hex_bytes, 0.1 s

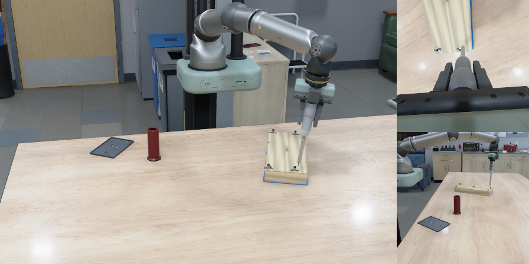R 324 569 1413, -10 99 3, 98 11 -18, 35. Base. Camera 771, 0 39 92, 100 0 0

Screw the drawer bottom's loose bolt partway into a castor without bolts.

7DE7FC81A800800800C50800800800
